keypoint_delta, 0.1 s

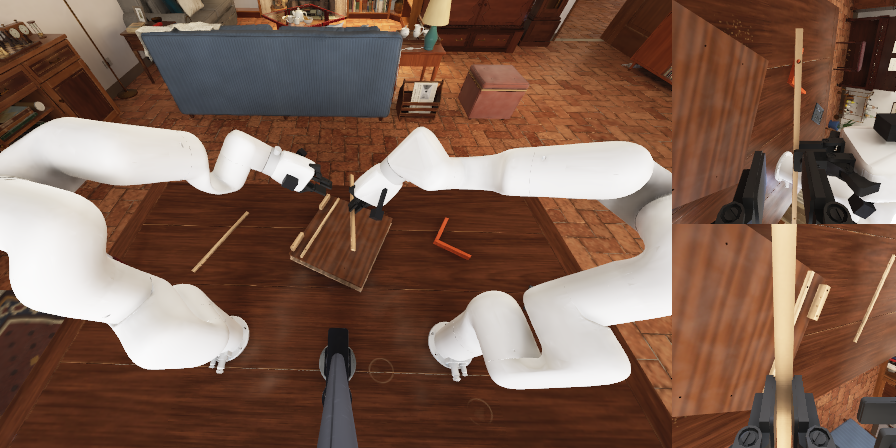R 62 566 482, -54 84 0, -84 -54 2, 10. L -43 541 537, 84 55 -2, 55 -84 -1, 27. Camera 799, 0 81 59, 100 0 0

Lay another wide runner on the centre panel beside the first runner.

R482501501489493502507503502 L500500500500500500500500500
